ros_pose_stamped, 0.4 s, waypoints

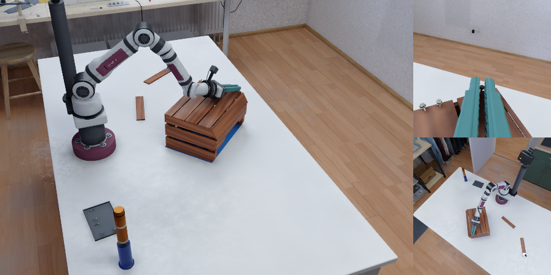R 602 -24 181, 91 28 -30, 29 -96 -2, 6. Camera -82 -1475 1144, 28 74 -61, 94 -35 2
pose: {position: {x: 0.6023, y: -0.0242, z: 0.1808}, orientation: {x: -0.799, y: -0.113, z: -0.582, w: 0.096}}
gripper: {position: 0.0060}

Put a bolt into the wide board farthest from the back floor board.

pose: {position: {x: 0.6022, y: -0.0243, z: 0.1770}, orientation: {x: -0.799, y: -0.113, z: -0.582, w: 0.095}}
gripper: {position: 0.0000}
